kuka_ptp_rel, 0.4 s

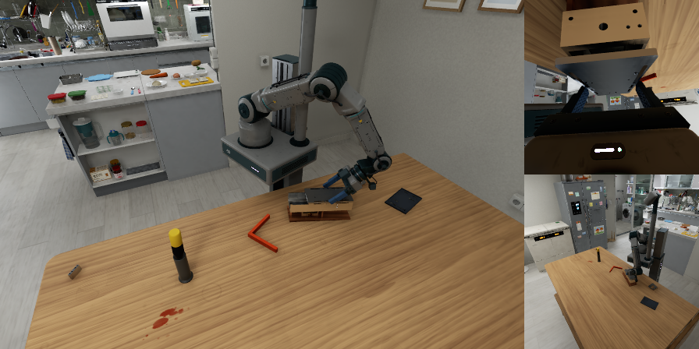R joints -94 58 22 96 -40 81 -2, 10 402 109, 60 -45 -66, 61 79 1, 88. Torso joints 573. Base. Camera 744 870 811, -52 -62 -59, -76 65 -2

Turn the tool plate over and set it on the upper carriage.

PTP_REL {A1 0.15, A2 -0.04, A3 0.04, A4 -0.16, A5 0.31, A6 0.21, A7 -0.03}
GRIP(101.8)
